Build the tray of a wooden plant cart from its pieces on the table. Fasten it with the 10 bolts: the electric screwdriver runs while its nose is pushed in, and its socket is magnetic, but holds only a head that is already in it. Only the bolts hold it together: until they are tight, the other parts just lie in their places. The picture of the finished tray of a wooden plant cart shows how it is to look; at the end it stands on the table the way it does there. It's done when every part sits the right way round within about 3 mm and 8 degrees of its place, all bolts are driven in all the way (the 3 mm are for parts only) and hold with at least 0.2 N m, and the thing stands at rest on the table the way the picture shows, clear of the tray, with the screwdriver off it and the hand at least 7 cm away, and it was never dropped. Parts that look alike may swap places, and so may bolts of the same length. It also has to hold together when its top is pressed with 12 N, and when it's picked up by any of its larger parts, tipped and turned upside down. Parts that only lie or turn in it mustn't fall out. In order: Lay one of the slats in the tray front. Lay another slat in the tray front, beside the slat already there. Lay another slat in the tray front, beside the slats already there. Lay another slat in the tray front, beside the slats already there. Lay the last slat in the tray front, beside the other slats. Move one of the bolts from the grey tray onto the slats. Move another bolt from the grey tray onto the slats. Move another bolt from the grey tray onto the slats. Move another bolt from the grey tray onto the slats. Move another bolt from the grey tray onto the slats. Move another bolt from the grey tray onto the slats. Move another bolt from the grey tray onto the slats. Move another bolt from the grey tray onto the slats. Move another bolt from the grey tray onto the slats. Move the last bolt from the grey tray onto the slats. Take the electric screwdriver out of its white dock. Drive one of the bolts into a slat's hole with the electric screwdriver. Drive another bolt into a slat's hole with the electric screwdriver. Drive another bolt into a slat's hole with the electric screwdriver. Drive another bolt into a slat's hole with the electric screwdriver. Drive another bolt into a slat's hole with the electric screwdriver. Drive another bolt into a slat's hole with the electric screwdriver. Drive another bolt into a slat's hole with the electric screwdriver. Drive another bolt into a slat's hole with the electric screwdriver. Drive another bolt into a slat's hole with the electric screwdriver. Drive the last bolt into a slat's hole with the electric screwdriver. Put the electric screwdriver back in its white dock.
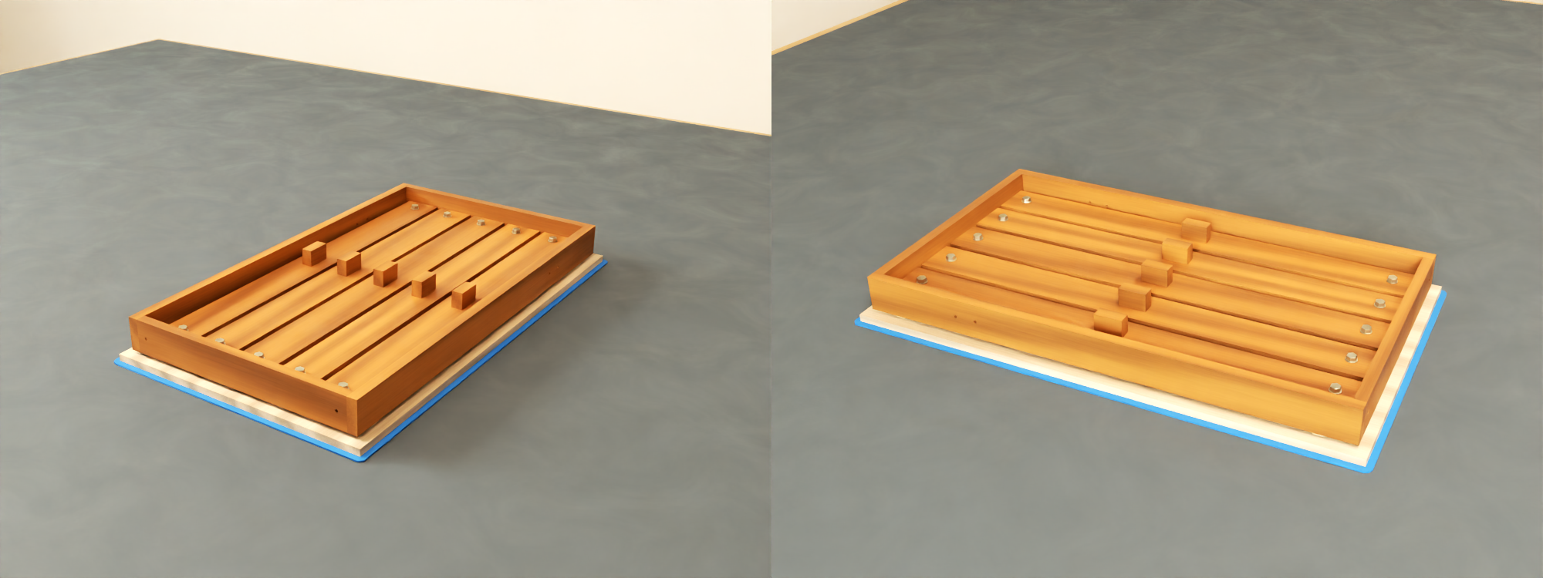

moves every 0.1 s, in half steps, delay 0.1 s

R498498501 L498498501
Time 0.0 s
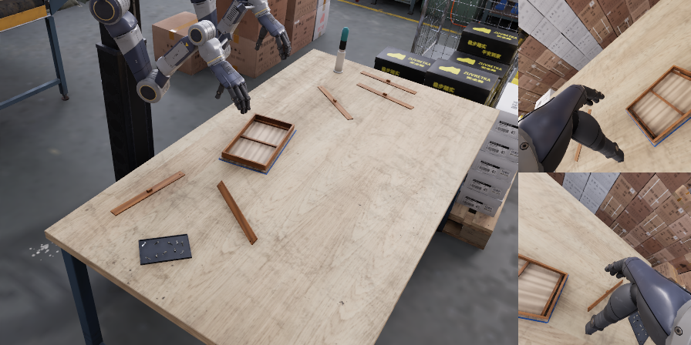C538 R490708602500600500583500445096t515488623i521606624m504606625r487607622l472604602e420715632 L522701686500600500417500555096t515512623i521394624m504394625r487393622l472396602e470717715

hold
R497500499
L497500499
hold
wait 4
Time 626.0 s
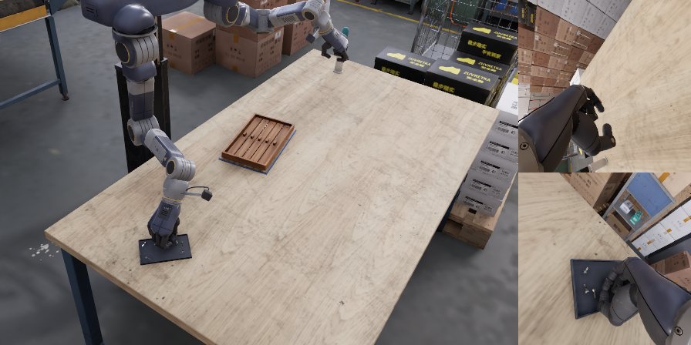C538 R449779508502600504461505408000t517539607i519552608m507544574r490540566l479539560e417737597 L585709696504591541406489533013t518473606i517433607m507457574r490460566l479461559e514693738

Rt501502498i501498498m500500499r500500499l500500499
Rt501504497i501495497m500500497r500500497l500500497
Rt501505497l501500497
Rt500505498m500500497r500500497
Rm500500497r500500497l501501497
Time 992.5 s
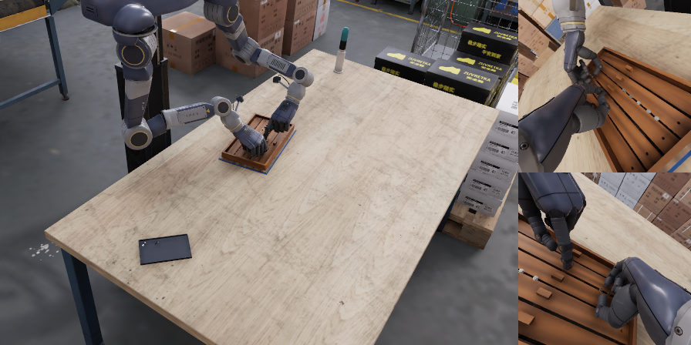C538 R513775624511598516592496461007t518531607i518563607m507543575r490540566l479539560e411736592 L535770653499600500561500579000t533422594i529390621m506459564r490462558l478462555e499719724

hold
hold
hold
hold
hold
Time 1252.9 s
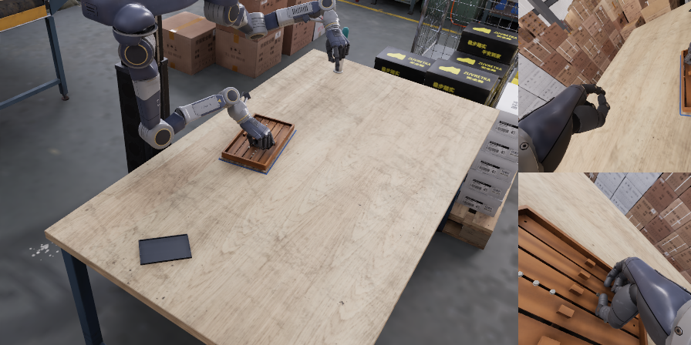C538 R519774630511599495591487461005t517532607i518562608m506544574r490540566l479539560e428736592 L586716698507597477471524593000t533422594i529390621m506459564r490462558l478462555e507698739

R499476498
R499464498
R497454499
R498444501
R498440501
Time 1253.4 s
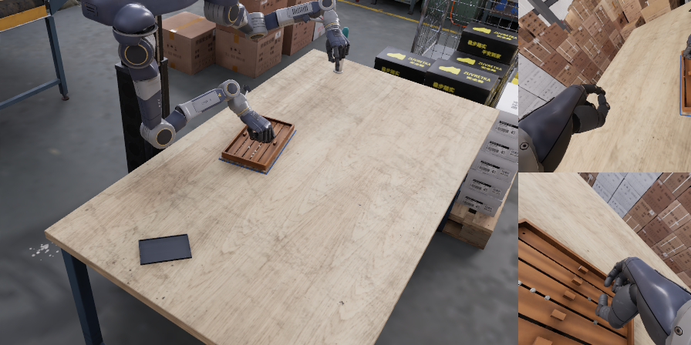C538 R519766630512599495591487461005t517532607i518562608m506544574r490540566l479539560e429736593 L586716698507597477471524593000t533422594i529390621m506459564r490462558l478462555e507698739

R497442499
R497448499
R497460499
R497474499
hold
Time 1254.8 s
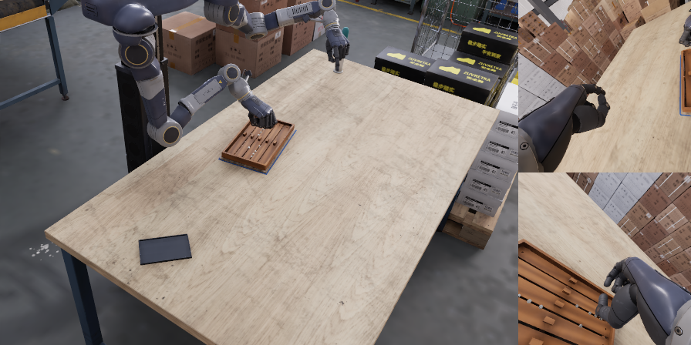C538 R519752631511599495591487461005t517532607i518562608m506544574r490540566l479539560e435735594 L586716698507597477471524593000t533422594i529390621m506459564r490462558l478462555e507698740

R497498507500500500500 B482528499
B477537499
B473544499
B469549500
B467553500
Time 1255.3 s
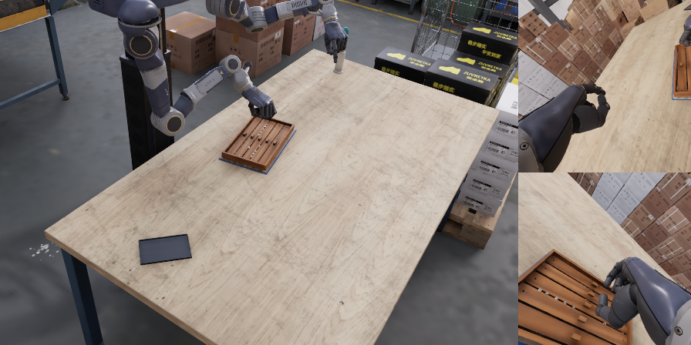C538 R519751650511599495591488461005t517532607i518562608m506544574r490540566l479539560e435735614 L587716717507597477471524593000t533422594i529390621m506459564r490462558l478462555e507698759

B466555499
B466555499
B467554499
B469551499
B471546499
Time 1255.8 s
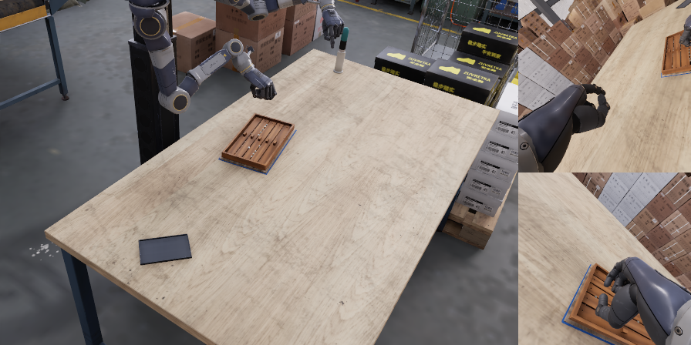C538 R520751685511599495591488461005t517532607i518562608m506544574r490540566l479539560e436735649 L588716752507597477471524593000t533422594i529390621m506459564r490462558l478462555e509698794

B475539500
B480531500
B486523499
B492514499
hold
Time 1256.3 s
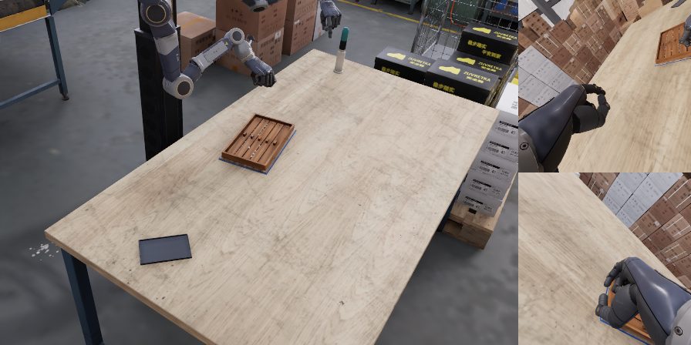C538 R520751709511599495591487460005t517532607i518562608m506544574r490540566l479539560e436735672 L588716776507597476472525593000t533422594i529390621m506459564r490462558l478462555e509698817

hold
hold
hold
hold
hold
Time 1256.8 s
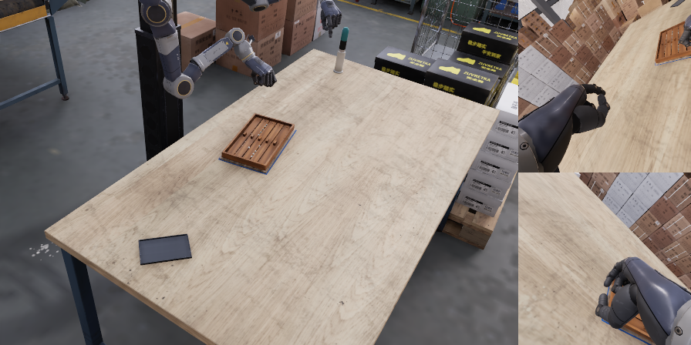C538 R521751709511599495591488460005t517532607i518562608m506544574r490540566l479539560e436735674 L589716776507597477472524593000t533422594i529390621m506459564r490462558l478462555e510698818

hold
hold
hold
hold
hold
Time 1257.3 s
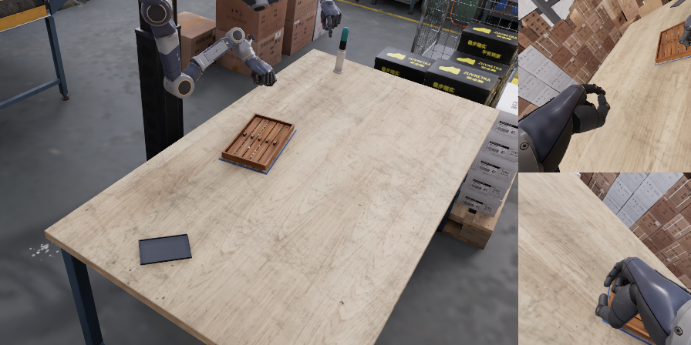C538 R521751710511599495591488460005t517532607i518562608m506544574r490540566l479539560e436735674 L589716776507597477472524593000t533422594i529390621m506459564r490462558l478462555e510698818

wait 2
R497502499 L497500499
R497514499e503514501 L497512499e502514499
R497530499e503532501 L497530499e502532499
R497538499e503542501 L497538499e503540501
R498534501e503538501 L497532499e501536502
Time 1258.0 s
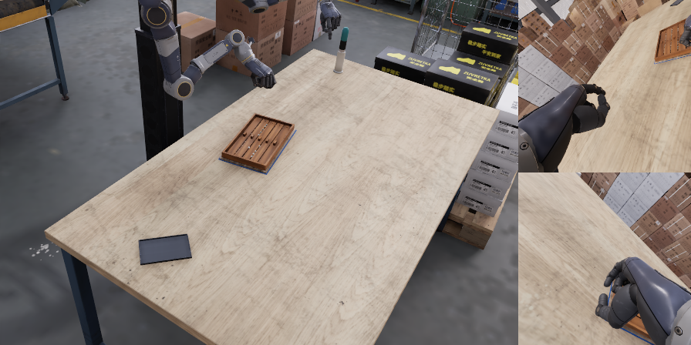C538 R520755710511599495591488460005t517532607i518562608m506544574r490540566l479539560e436738674 L589720777507597477472524593000t533422594i529390621m506459564r490462558l478462555e510702818

R497522499 L497520499
R497506499
hold
hold
hold
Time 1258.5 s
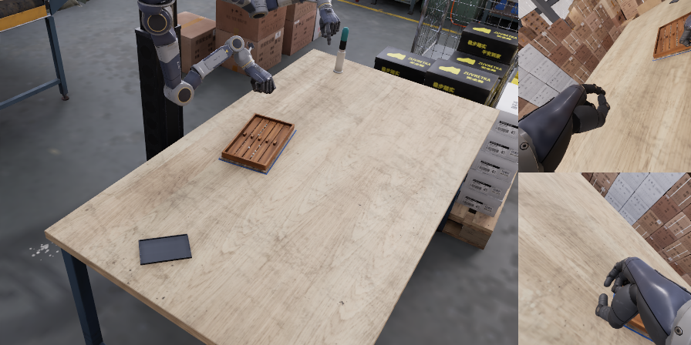C538 R520760710511599495591488460005t517532607i518562608m506544574r490540566l479539560e436743674 L589725777507597477472524593000t533422594i529390621m506459564r490462558l478462555e509707818

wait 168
Lt501500500i500498499m500501500
Lt506498502i502488494m500502518r500502507l500501501
Lt520496502i504476486m499477554r499497536l500502517
Lt529492496i504474481m499421557r494456561l491480545
Lt528493491i504477479m500388520r488399538l477435542
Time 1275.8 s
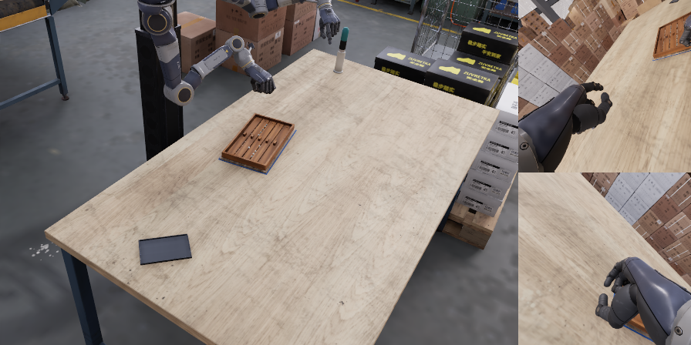C538 R520760710511599495591488460005t517532607i518562608m506544574r490540566l479539560e436743674 L589725777507597477472524593000t545420598i532372612m505455602r490466580l479465564e509707818

Lt516493489i502487486m501409486r488397504l473417513
Lt507496493i501491489
Lt502499498m501484484r498479483l493473483
Lt501500501m500492491r499491490l498489489
Lt501500500
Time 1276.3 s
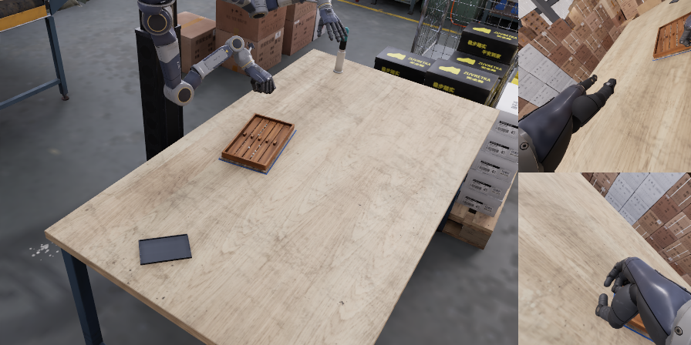C538 R520760710511599495591488460005t517532607i518562608m506544574r490540566l479539560e436743674 L589725777507597477472524593047t568412587i534356596m506345601r478357599l452381588e509707818

Ll499496495
hold
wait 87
Rt500501500i500499500
R499496487500496500500t500502499i500498499r500500499
R500494469501490502500t501505498i501496498m500500497r500500497l500500498
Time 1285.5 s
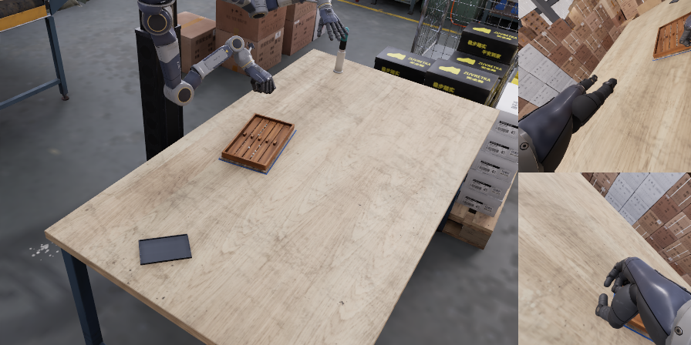C538 R521760710511599495591488461005t517532607i518561608m506544574r490540566l479539560e436743674 L589725777507597477472524593048t569412587i534356596m506343598r477352594l451376582e509707818

R500492448501482502500t500501500i500499500m500499500r499500500l500500499
R500490429501474502500t500499501i500501501m500500501r500500501l500500501
R500488415502470503500t500498501l500500501
R501488405500470504500
R503492401499470503500
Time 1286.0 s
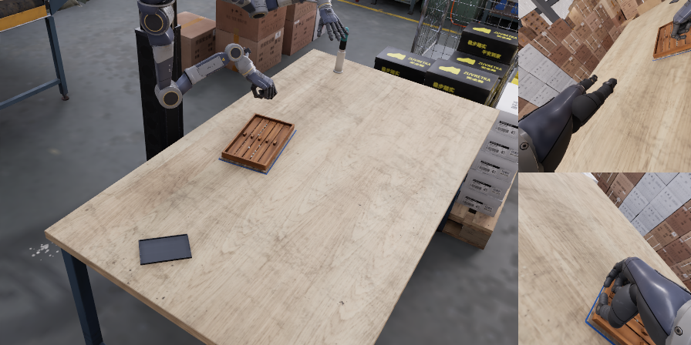C538 R521758692509600499598491481003t517534606i518561608m506544574r490540566l479539560e427744671 L589725776507597477472524593048t569412587i534356596m506343598r477352594l451376582e509707818

R504494398499468503500
R504498398499468503500
R504502398499470503500
R502502399500470504500
R502504399499470506500
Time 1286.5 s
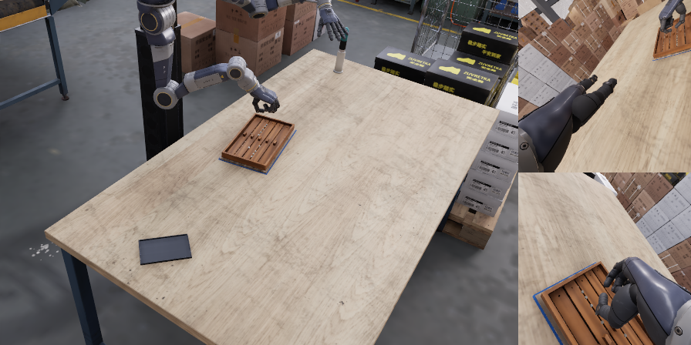C538 R523758664506600501599494509004t518533606i518561608m506544575r490540566l479539560e426744670 L589725777507597477472524593048t569412587i534356596m506343598r477352594l451376582e509707818

R502506399498470504500
R502510399499468503500
R503514408499470503500
R502516421498472504500
R502514440497478502500
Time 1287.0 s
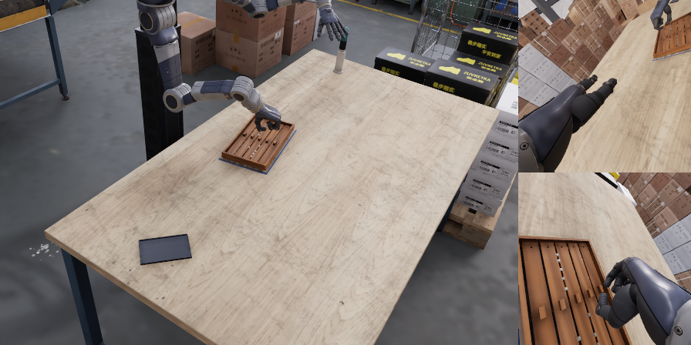C538 R524761638501600501593498537004t518533606i518561608m506544575r490540566l479539560e438741660 L589725776507597477472524593048t569412587i534356596m506343598r477352594l451376582e509707818

R499510458498484501500
R497506476498490501500
hold
hold
hold
hold
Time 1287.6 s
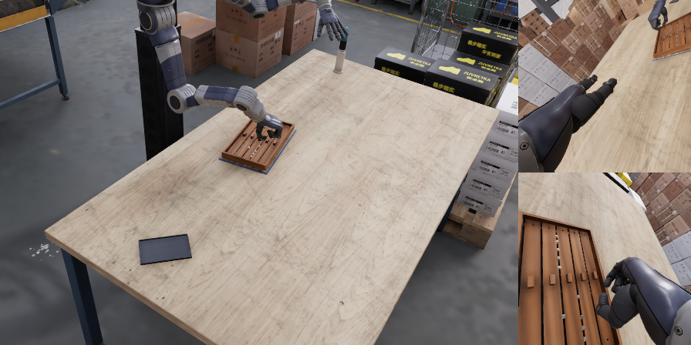C538 R524763629500600500588500547004t518533606i518561608m506544575r490540566l479539560e443738653 L589725777507597477472524593048t569412587i534356596m506343598r477352594l451376582e509707818

hold
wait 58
Le509520485
Le516536469
Le519538462
Le519532459
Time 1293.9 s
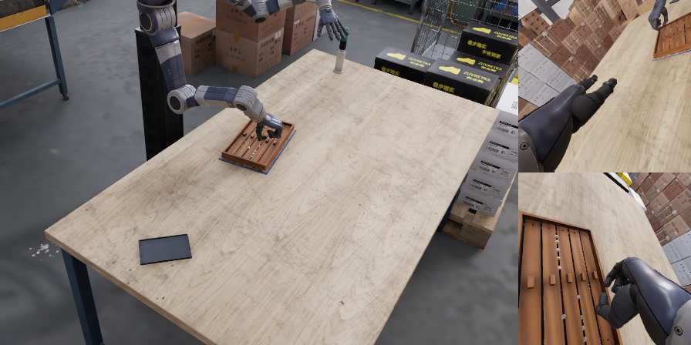C538 R524763630500600500588500547004t518533606i518561608m506544575r490540566l479539560e443739653 L589725777507597477472525593048t569412587i534356596m506343598r477352594l451376582e511711815

Le521530458
Le521526458
Le521522458
Le521518458
Le523516457
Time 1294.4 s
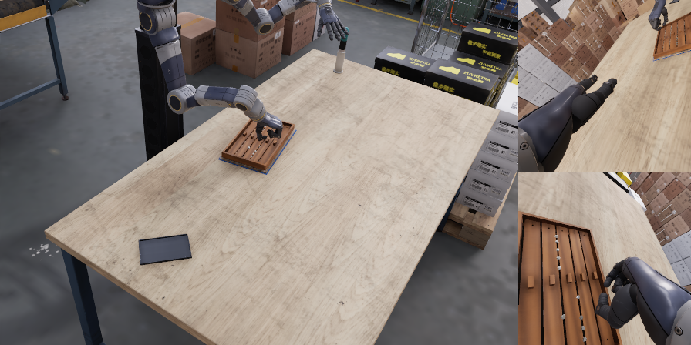C538 R524763630500600500588500547004t518533606i518561608m506544575r490540566l479539560e443739653 L589725777507597476472525593048t569412587i534356596m506343598r477352594l451376582e516719804

Le520512464
hold
hold
hold
hold
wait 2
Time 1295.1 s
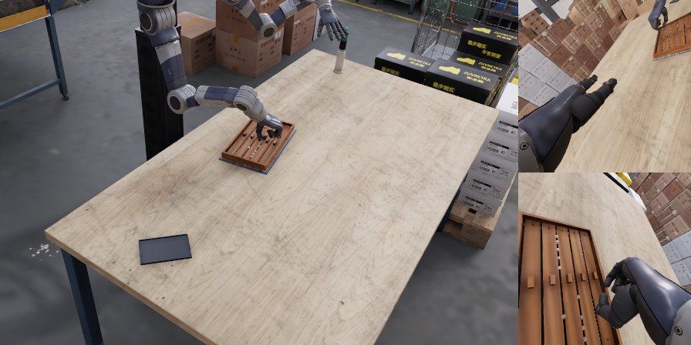C538 R524763630500600500588500547004t518533606i518561608m506544575r490540566l479539560e443739653 L589725777507597477472524593048t569412587i534356596m506343598r477352594l451376582e519721797

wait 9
L496496500500498500500
L496488505499494503500
L495478510498490508500e503488512
L494468516496486512500e502480525
L494460520495482515500e500476533
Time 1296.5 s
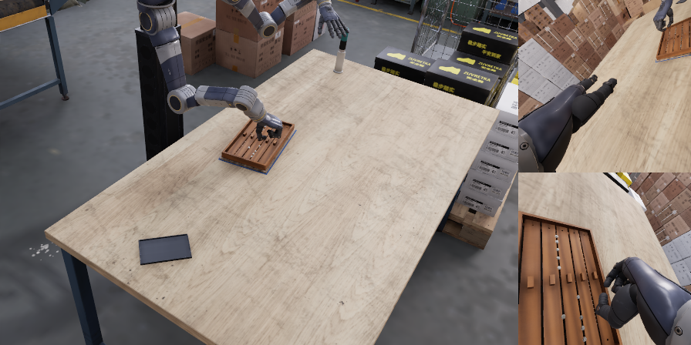C538 R524763629500600500588500547004t518533606i518561608m506544575r490540566l479539560e443738653 L588722778504597476466524591048t569412587i534356596m506343598r477352594l451376582e519720798

L493454523493476519500e499470536
L494450528491474520500e497468537
L495452529491474520500e495468536
L497456528490474521500e494468535
L497460528488472519500e490472530
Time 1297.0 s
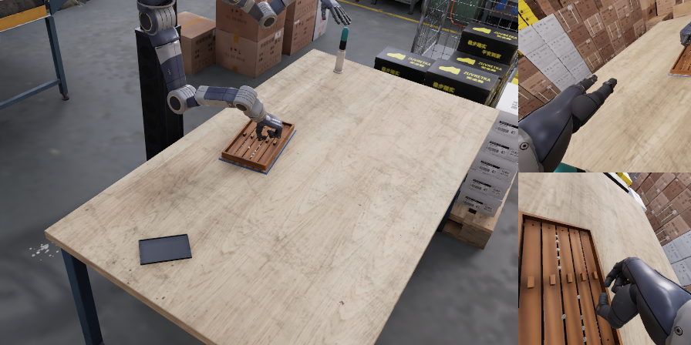C538 R524763630500600500588500547004t518533606i518561608m506544575r490540566l479539560e443739653 L587710785493595469442522578048t569412587i534356596m506343598r477352594l451376582e518713808

L498462527487472517500
L498466527486474516500
L499468529485474517500
L501472528485474517500
L503474527484474515500
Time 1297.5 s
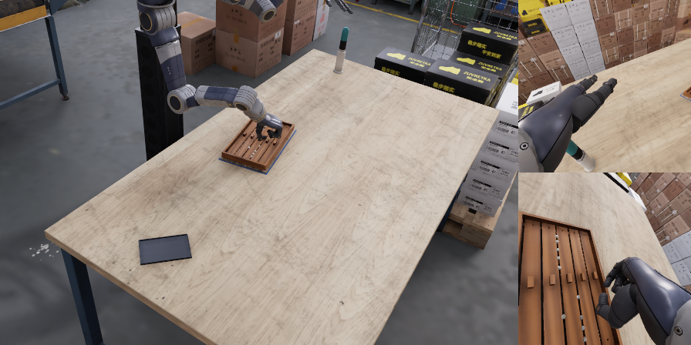C538 R524763630500600500588500547004t518533606i518561608m506544575r490540566l479539560e443739653 L587700792487588454421519558048t569412587i534356596m506343598r477352594l451376582e517707813

L504478528482472513500
L504482528481472512500
L504486526483474511500
L504488526481474512500e488502507
L506492525480474510500
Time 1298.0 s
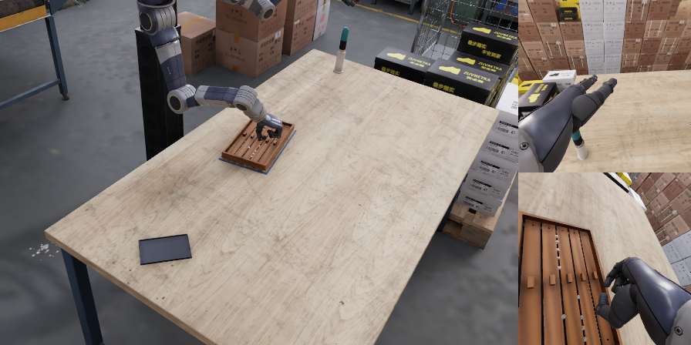C538 R524763630500600500588500547004t518533606i518561608m506544575r490540566l479539560e443739653 L589695799491577437407516532048t569412587i534356596m506343598r477352594l451376582e516707815

L506494525479474508500
L506498525480472506500
L508502523480472506500
L508504523479474504500
L509506522478474502500
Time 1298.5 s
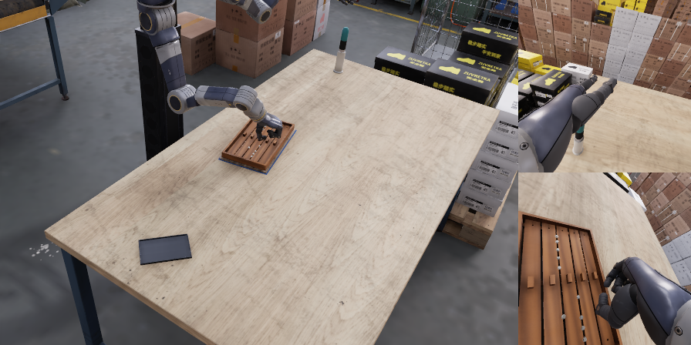C538 R524763630500600500588500547004t518533606i518561608m506544575r490540566l479539560e443739653 L593694806504562422401512505048t569412587i534356596m506343598r477352594l451376582e512710815

L510510520478474502500
L510514520478474502500
L512516519478472499500
L512520516477472498500
L511524514477474498500
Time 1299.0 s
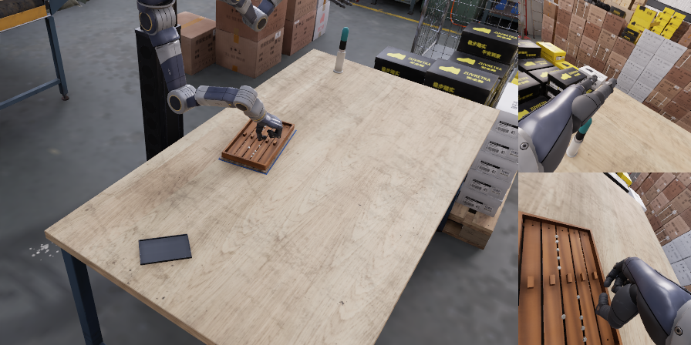C538 R524763630500600500588500547004t518533606i518561608m506544575r490540566l479539560e443739653 L597697811525545414403509477048t569412587i534356596m506343597r477352594l451376582e508718810

L513528513479474497500
L516530511478474495500
L516534511479472492500
L516538511480472491500
L517540508480474491500
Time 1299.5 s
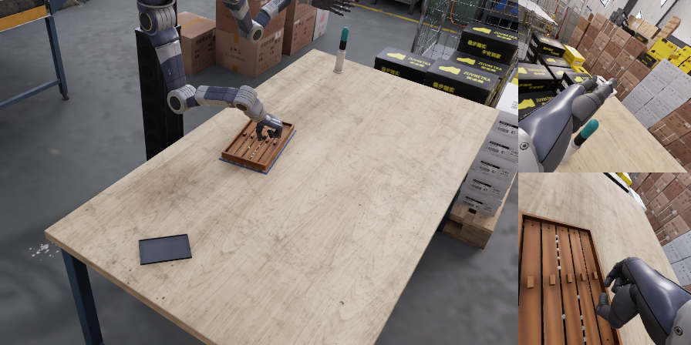C538 R524763630500600500588500547004t518533606i518561608m506544575r490540566l479539560e443739653 L603706815548525416413506451048t569412587i534356596m506343597r477352594l451376582e504729800

L519544507479474490500
L519548507481472488500
L521552503481472488500
L520552502481474486500
L519556500481474486500
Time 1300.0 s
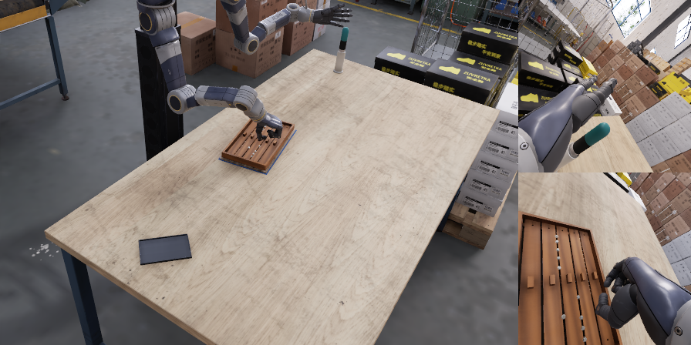C538 R524763630500600500588500547004t518533606i518561608m506544575r490540566l479539560e443739653 L610718817570504428428503430048t569412587i534356596m506343597r477352594l451376582e499737787

L519556500484474486500
L519552500487478487500
L516544499488482489500
L512532500492486491500
L507520500495490496500
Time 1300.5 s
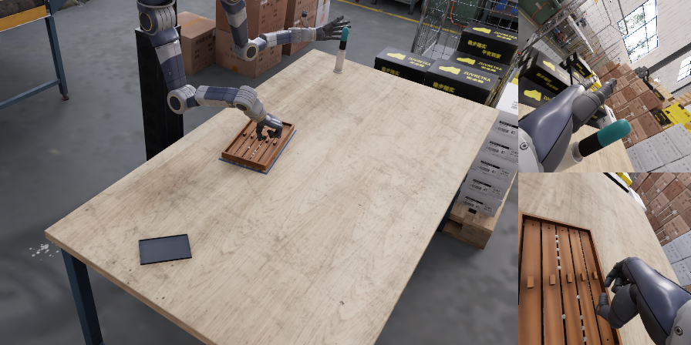C538 R524763630500600500588500547004t518533606i518561608m506544575r490540566l479539560e443739653 L616732818582487444444501417048t569412587i534356596m505343597r477352594l451376582e499741777

hold
L497498499499498498500
hold
L497498499
hold
hold
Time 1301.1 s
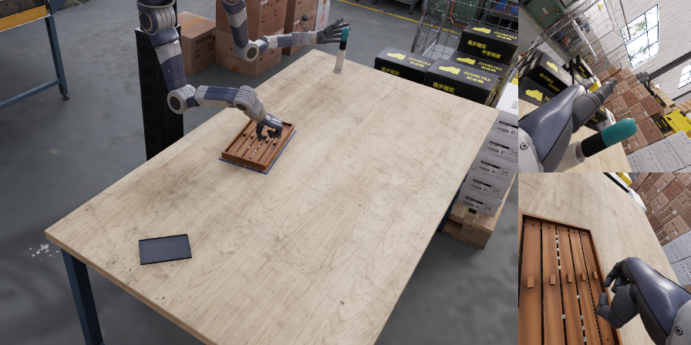C538 R524763630500600500588500547004t518533606i518561608m506544575r490540566l479539560e443739653 L617733818584484448447500415048t569412587i534356596m505343597r477352594l451376582e499741775

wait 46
L500498496
L502496485
L503492472
L507492462
L508492457
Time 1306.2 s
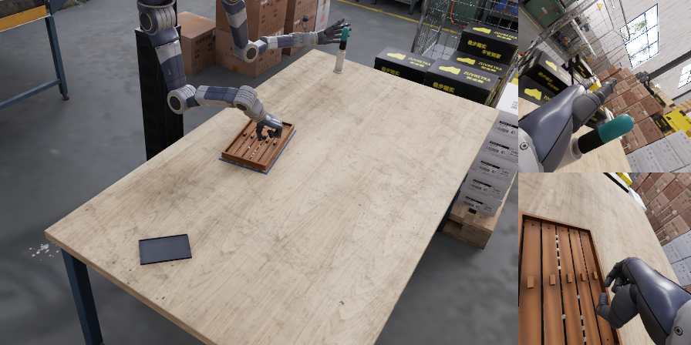C538 R524763630500600500588500547004t518533606i518561608m506544575r490540566l479539560e443739653 L618733815584484447447500415048t569412587i534356596m505343597r477352594l451376582e499741774

L508490457
L508492460
L507492467
L506492475
L505494482
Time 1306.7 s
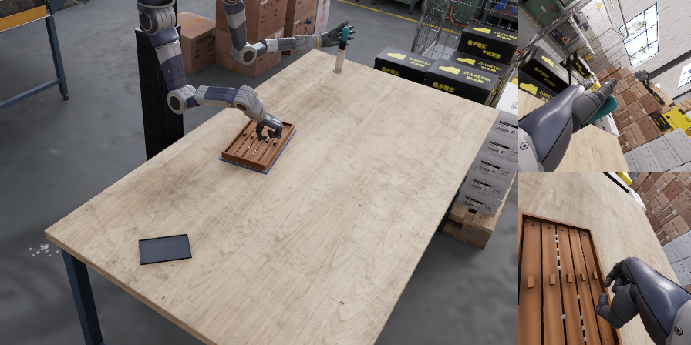C538 R524763629500600500588500547004t518533606i518561608m506544575r490540566l479539560e443739653 L621731804584484447447500415048t569412587i534356596m505343597r477352594l451376582e497742770

L503496486
hold
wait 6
Li500499499m500501501
Lt499498498i496516512m500510510r501503503l500501501
Lt498495496i492542517m500535521r504521516l504509509
